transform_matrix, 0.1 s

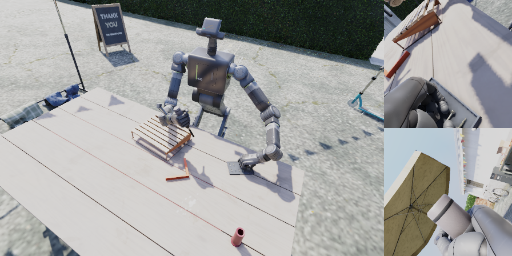R 492 89 324, -42 75 52, 90 40 15, 0, tips 36 63 103, 19 35 72, 6 35 74, -9 29 69, -20 28 68. L 433 437 -2, 1 -5 -100, -8 100 -5, 3, tips 17 -34 105, 19 -60 107, 6 -43 74, -10 -40 65, -21 -39 59. Base. Camera 1292 431 948, -70 -29 -65, -42 90 5
right matrix: 0.093 0.903 -0.418 0.492 -0.529 0.401 0.748 0.089 0.843 0.152 0.516 0.324; gripper: 0.000; thumb: 0.036 0.063 0.103; index: 0.019 0.035 0.072; middle: 0.006 0.035 0.074; ring: -0.009 0.029 0.069; little: -0.020 0.028 0.068
left matrix: -0.996 -0.084 0.009 0.433 -0.084 0.995 -0.051 0.437 -0.004 -0.051 -0.999 -0.002; gripper: 0.003; thumb: 0.017 -0.034 0.105; index: 0.019 -0.060 0.107; middle: 0.006 -0.043 0.074; ring: -0.010 -0.040 0.065; little: -0.021 -0.039 0.059
base: 0.000 0.000 0.000

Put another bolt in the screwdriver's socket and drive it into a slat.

right matrix: 0.091 0.903 -0.420 0.492 -0.525 0.402 0.750 0.089 0.846 0.153 0.511 0.324; thumb: 0.034 0.074 0.096; index: 0.021 0.045 0.055; middle: 0.006 0.041 0.051; ring: -0.011 0.042 0.049; little: -0.022 0.039 0.048
left matrix: -0.997 -0.083 0.006 0.433 -0.083 0.995 -0.054 0.437 -0.002 -0.054 -0.999 -0.005; gripper: 0.000; thumb: 0.018 -0.038 0.104; index: 0.019 -0.056 0.105; middle: 0.006 -0.043 0.071; ring: -0.010 -0.040 0.063; little: -0.020 -0.039 0.057
